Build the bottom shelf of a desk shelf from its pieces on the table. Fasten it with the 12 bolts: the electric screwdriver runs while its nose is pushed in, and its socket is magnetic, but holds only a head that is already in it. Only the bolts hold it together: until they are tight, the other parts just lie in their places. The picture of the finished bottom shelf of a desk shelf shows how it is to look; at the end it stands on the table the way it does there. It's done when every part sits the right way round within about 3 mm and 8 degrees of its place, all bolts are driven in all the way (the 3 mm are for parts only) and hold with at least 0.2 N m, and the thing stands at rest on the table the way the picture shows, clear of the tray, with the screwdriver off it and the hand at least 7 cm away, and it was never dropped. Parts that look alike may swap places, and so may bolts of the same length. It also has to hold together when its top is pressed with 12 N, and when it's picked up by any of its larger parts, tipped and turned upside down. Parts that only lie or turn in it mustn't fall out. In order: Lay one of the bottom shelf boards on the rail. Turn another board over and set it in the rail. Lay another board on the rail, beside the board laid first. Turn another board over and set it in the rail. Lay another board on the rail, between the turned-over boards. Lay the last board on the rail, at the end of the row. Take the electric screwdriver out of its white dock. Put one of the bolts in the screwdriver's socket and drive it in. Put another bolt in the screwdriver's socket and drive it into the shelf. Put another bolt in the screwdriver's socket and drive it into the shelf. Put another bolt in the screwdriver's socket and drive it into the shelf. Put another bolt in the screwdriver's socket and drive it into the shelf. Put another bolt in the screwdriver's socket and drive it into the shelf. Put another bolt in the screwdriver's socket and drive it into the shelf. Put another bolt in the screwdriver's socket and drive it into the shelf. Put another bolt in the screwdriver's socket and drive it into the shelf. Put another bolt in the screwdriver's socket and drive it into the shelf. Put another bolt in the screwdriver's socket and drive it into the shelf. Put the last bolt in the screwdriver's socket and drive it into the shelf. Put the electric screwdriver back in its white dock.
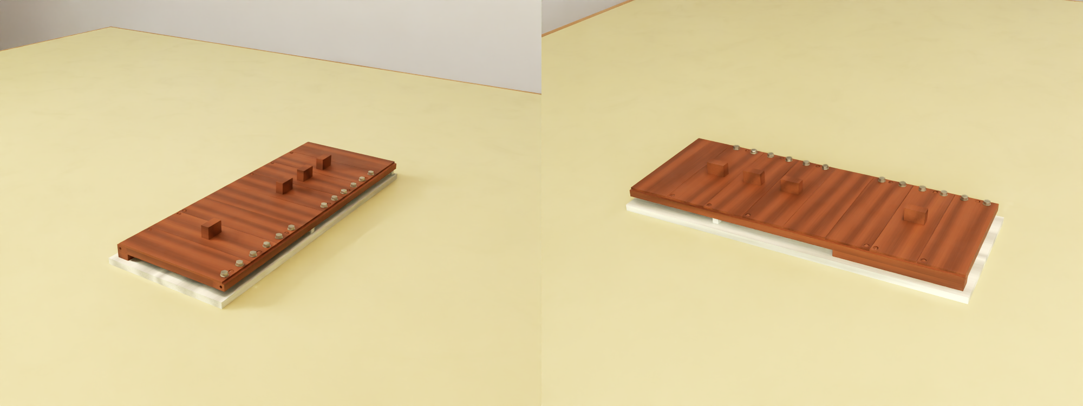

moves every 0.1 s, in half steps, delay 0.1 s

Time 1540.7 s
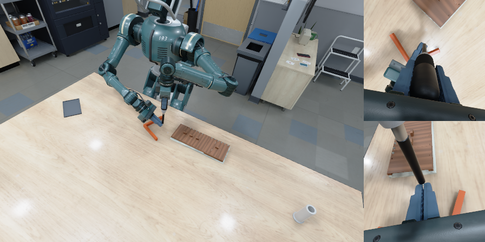C546 R492698433576559472466500406002e405667509 L495662433496600501496501400033e568630440

L500500500498528500500
L500502500498528500500
L500502500498528500500
L500500500498526500500
L500500500498526500500
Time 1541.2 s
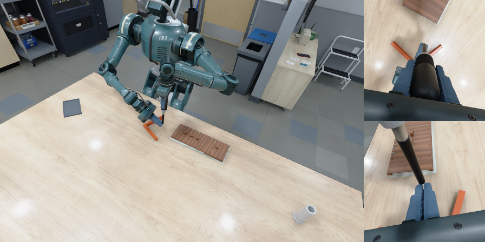C546 R492698433576559472466500406002e406667509 L495662433496600501470500405033e568629440

L500500500498526500500
L500500500500522502500
L500500500500516500500
L500500500500506500500
hold
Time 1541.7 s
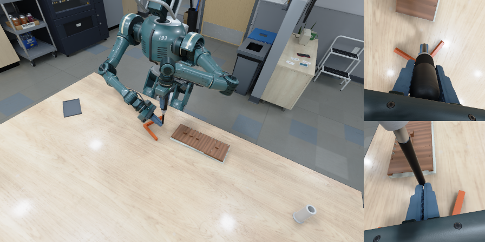C546 R493698433576559472466500406002e405667509 L495662433496600501450499413033e568629440

L500500500500498500500
hold
hold
hold
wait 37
R500500500500500500514
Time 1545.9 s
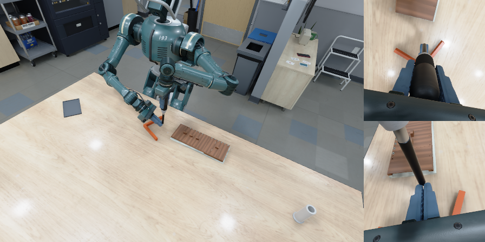C546 R493698433576559472466500406002e405667509 L495662433496600501451499413033e568629440

R500500500500500500507
hold
hold
R496500502 L500496500
R490496506 L500490500
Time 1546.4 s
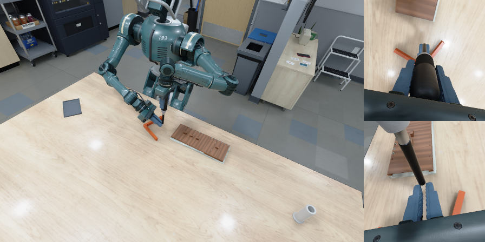C546 R492698433576559472466500406007e405667509 L495662433496600501451499413033e568629440

R478490510 L512488504
R464484516 L536490510
R450482529502498504500 L562498515498502498500
R435486541504498510500 L580506519
R425488549504500514500 L588512521500502496500
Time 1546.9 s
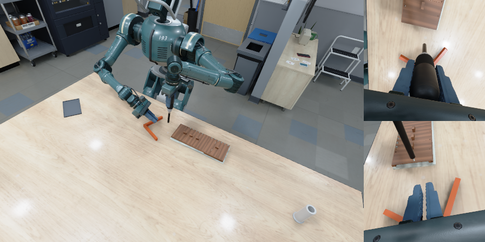C546 R483695438575561473466500406007e398665513 L505661435497600500450499413033e575628444

R423486555506500516500 L590516523500502496500
R421488559508500516500 L584520523500502496500
R417488559506500518500 L578526521500502496500
R417490559506498518500 L556528515
R417488559508498516500 L530528508500502498500
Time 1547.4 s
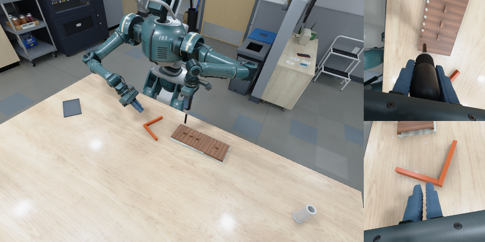C546 R461691454564573476465499406007e380659524 L527667441500600500449500414033e596623463

R419488557508500516500 L510524502
R419488559508500518500 L502516500
R421488561508498518500 L500508500
R421492563508498516500
R419494563506500516500
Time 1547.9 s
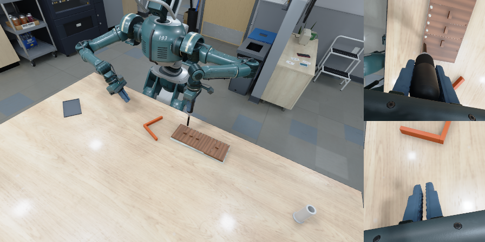C546 R437688472551584482466500406007e365649543 L529672442500600500448500415033e599622468

R417494561506500518500
R419494559508500518500
R421494557508500516500
R419494557508500516500
R417496561508498518500
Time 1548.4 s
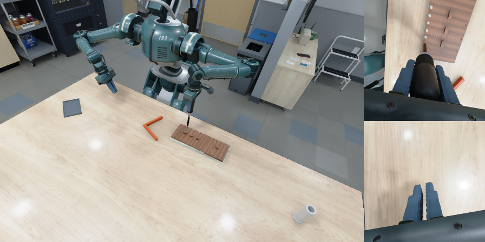C546 R415686488536592486465500406007e359641562 L529672442500600500448500415033e599622468

R417496561506498518500
R421496561506500516500
R421496561508500516500
R421498559508500516500
R417498559508500518500
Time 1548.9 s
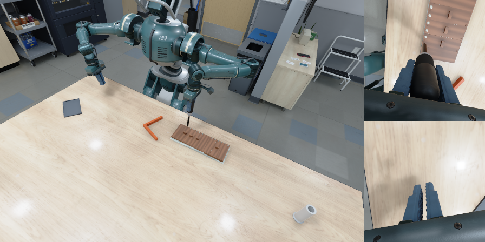C546 R393685504522597492466500406007e359633581 L529672442500600500448500415033e599622468

R417498559508500518500
R417498559506500518500
R417500561506500516500
R423498557506500516500
R431498549506500514500
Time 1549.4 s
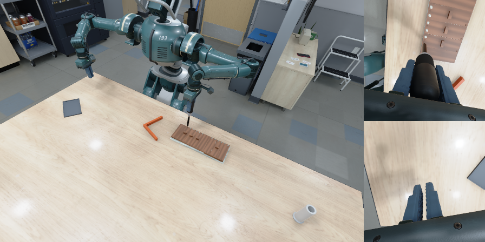C546 R371685521506600498466500406007e363626597 L529672442500600500448500415033e599622468

R448498539506500512500
R464498528504500508500
R482500516502500504500
R492500506
hold
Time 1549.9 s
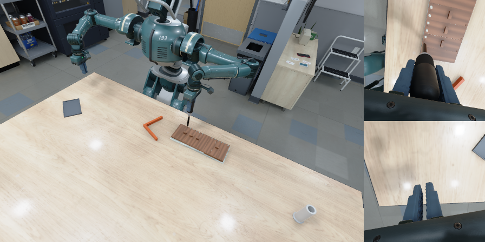C546 R362684527500600501466501406007e365624602 L529672442500600500448500415033e599622468

hold
hold
hold
hold
hold
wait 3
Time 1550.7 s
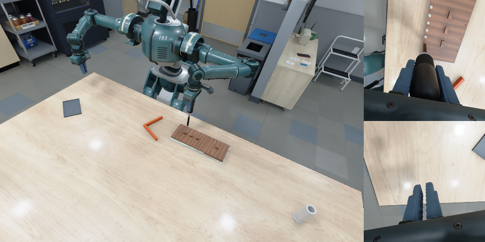C546 R362684527500600501466501406007e365624602 L529672442500600500448500415033e599622468

hold
hold
hold
hold
hold
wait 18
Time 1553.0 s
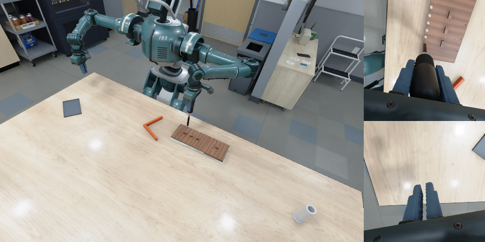C546 R362684527500600501466501406007e365624602 L529672442500600500448500415033e599622468

hold
hold
hold
hold
hold
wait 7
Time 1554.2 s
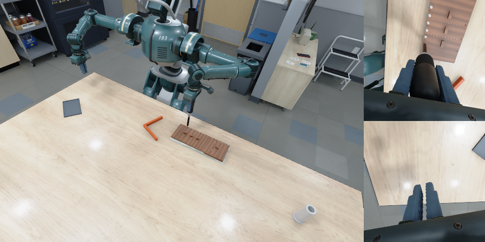C546 R362684527500600501466501406007e365624602 L529672442500600500448500415033e599622468

hold
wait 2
L500500500
L500502500
L500504500
L500506500
